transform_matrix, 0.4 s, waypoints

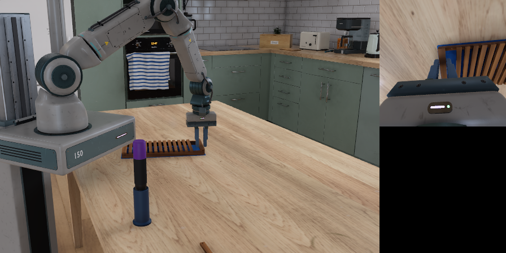R 290 477 36, 1 0 -100, -84 -55 -1, 19. Base. Camera 910 -866 513, -43 86 -27, 90 45 0
matrix: 0.547 -0.837 0.008 0.290 -0.837 -0.547 0.002 0.477 0.003 -0.008 -1.000 0.036; gripper: 0.019
base: 0.000 0.000 0.000

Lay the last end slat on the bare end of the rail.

matrix: 0.547 -0.837 0.008 0.290 -0.837 -0.547 0.002 0.477 0.003 -0.008 -1.000 0.037; gripper: 0.032
